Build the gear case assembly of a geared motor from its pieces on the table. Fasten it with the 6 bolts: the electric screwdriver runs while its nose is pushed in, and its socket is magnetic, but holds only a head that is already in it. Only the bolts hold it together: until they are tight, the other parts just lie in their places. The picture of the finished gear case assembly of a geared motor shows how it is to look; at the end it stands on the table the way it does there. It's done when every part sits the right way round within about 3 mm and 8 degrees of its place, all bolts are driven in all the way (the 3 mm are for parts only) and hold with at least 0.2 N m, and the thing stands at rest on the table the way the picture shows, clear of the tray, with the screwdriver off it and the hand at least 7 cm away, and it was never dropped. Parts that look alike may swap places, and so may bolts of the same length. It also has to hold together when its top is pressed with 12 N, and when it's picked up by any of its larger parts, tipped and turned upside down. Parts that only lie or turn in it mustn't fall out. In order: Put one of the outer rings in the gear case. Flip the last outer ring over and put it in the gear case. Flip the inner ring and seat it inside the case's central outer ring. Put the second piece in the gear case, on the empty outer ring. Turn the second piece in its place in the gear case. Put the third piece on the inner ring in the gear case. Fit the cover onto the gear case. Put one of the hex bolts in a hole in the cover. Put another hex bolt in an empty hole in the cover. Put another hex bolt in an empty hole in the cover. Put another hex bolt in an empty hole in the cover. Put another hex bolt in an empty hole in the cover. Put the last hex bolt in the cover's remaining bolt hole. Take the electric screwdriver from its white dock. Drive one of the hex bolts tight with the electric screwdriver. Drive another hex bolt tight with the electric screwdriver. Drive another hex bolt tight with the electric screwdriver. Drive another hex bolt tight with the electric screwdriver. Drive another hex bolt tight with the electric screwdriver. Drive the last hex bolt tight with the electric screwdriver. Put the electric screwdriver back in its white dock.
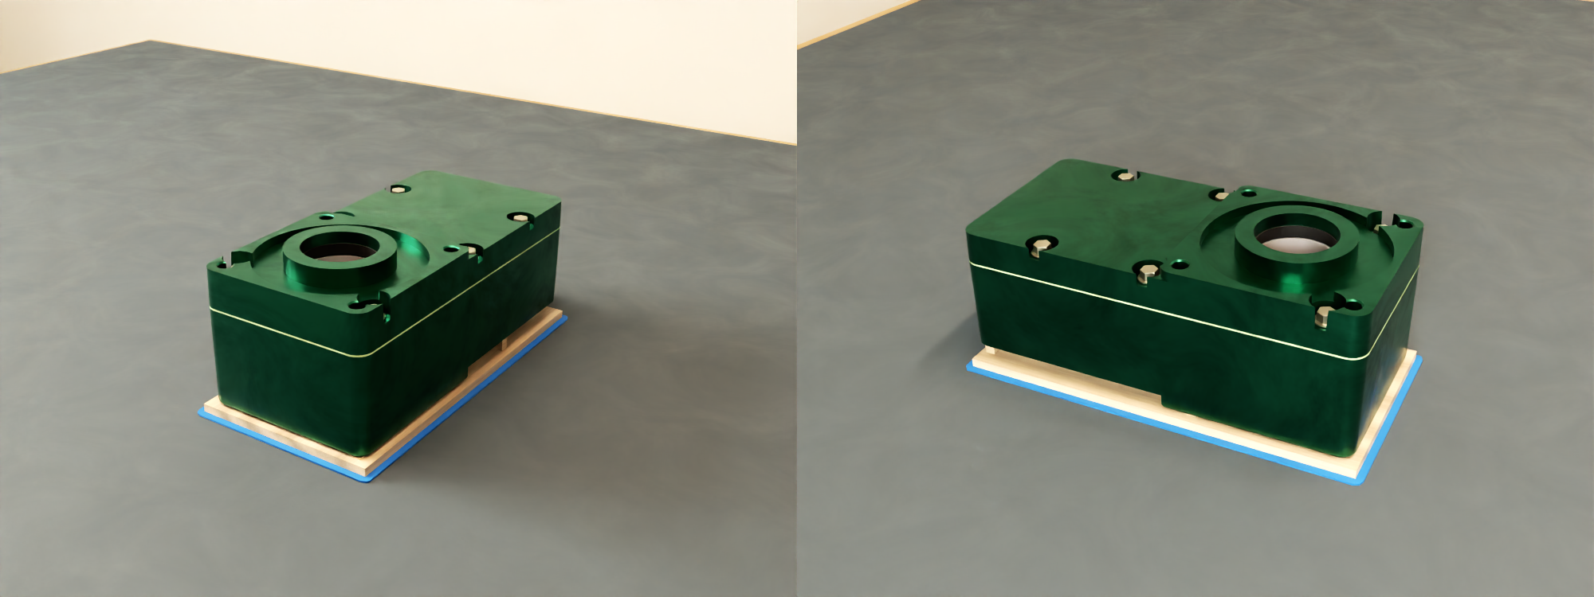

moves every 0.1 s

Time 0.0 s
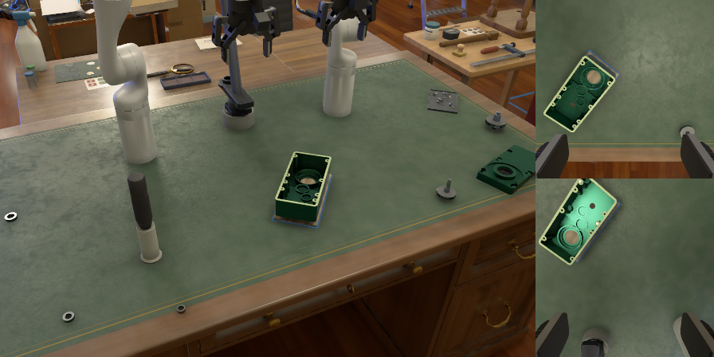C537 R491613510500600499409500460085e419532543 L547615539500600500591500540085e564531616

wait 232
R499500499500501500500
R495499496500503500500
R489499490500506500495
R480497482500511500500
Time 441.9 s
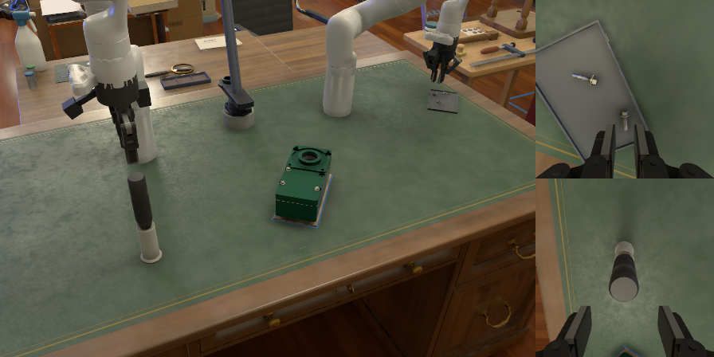C537 R435635454499600500460500591054e413535527 L647690646500600500424500565015e632575577

L499508498
L498516497500499500500
L497523496500498500500
L497523498
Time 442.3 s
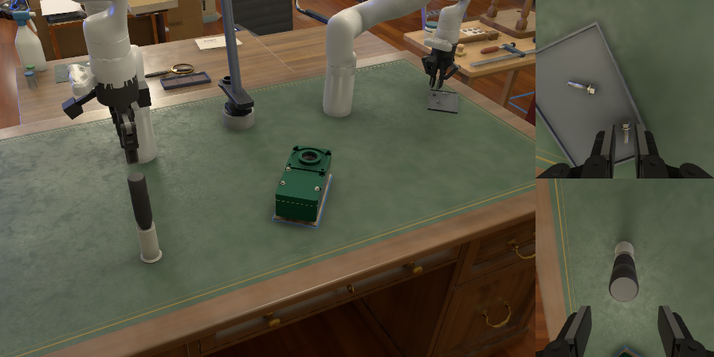C537 R435635454499600500460500591054e413535527 L646696645500600500423500564015e635579577

L499518499
L500512500
L500508500
L500504500
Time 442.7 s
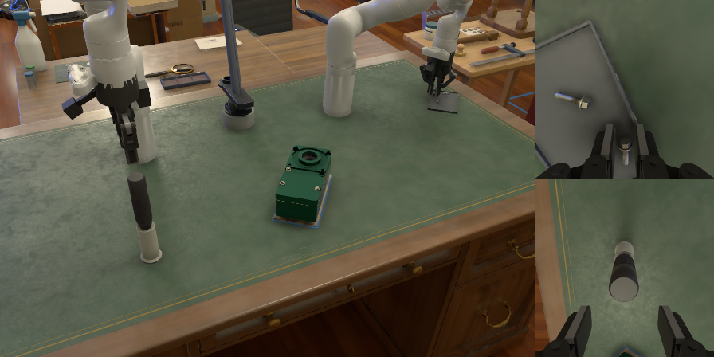C537 R435635454499600500460500591054e413535527 L646702645500600500423500564015e638583577

L500502500
hold
hold
L500500500500500500485
hold
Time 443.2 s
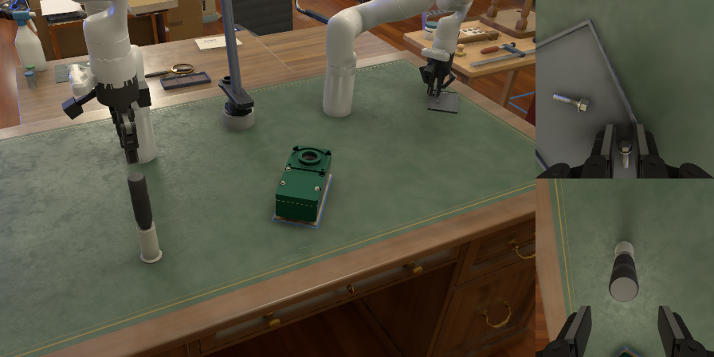C537 R435635454499600500460500591054e413535527 L646703645500600500423500564015e638583577

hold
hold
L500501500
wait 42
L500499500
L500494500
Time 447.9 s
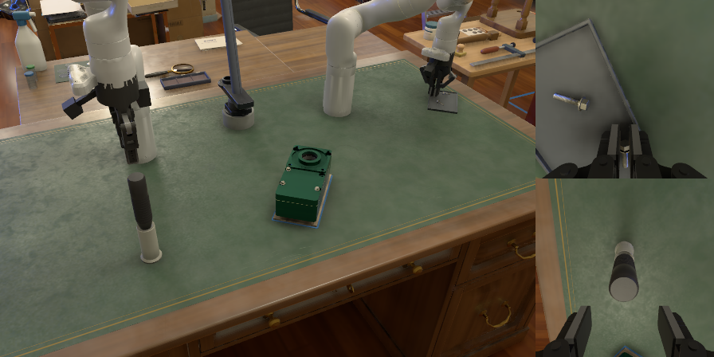C537 R435635454499600500460500591054e413535527 L646703645500600500423500564007e638583577

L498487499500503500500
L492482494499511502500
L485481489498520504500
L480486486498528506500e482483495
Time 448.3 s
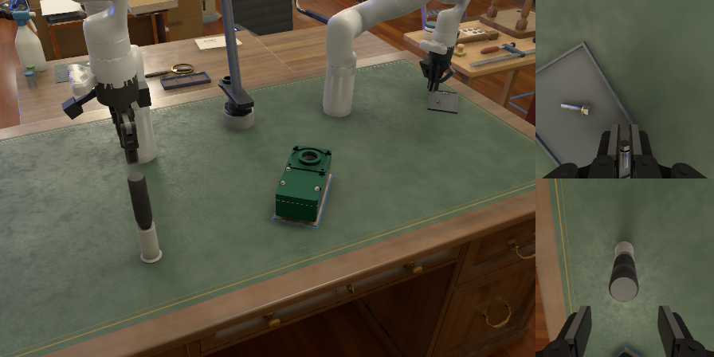C537 R435635454499600500460500591054e413535527 L642696643498600498434500575007e633576577

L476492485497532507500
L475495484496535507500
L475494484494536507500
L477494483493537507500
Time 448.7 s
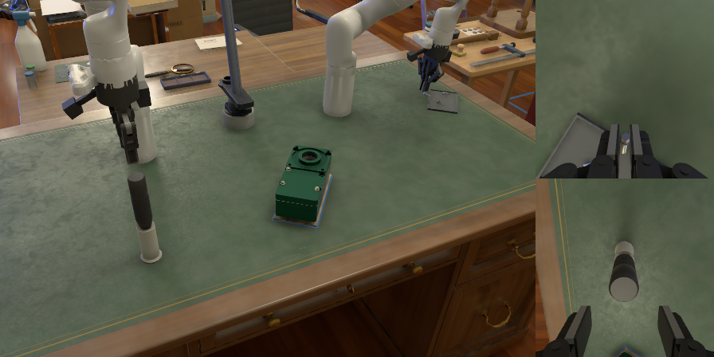C537 R435635454499600500460500591054e413535527 L632693636487599496478501598004e626568577

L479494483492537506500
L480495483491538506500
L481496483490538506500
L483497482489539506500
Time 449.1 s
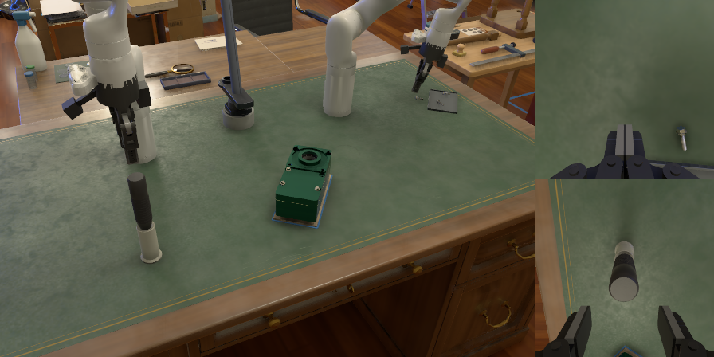C537 R435635454499600500460500591054e413535527 L623691629476597493533515593000e619561580

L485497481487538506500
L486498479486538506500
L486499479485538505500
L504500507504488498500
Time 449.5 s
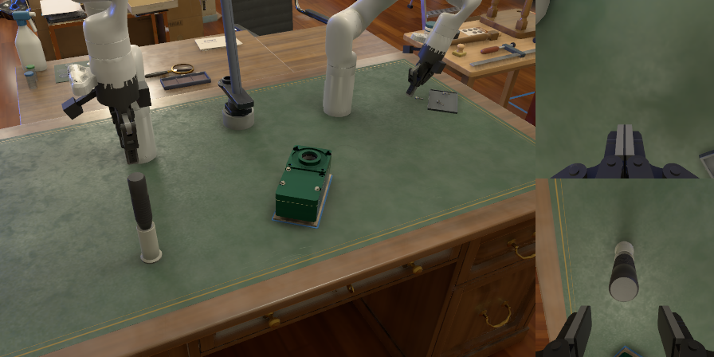C537 R435635454499600500460500591054e413535527 L617690620464593491575534556000e616557583

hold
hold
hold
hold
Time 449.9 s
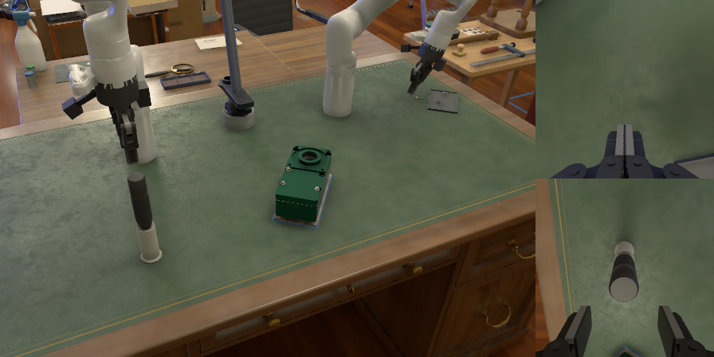C537 R435635454499600500460500591054e412535527 L620690624469595492560526576000e617558582

hold
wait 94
L501500502501498499500
L503501505503495498514
L507501511505488495507
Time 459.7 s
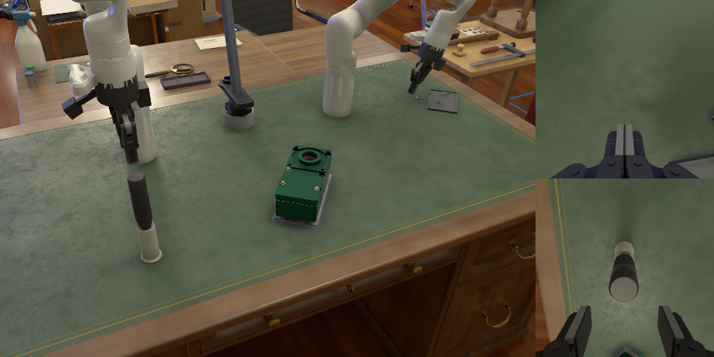C537 R435635454499600500460500591054e413535527 L620690625471595492557524578000e617558582

L510501518507482493510
L513500524508476490500
L514500528509472488510
L513500528507472488500
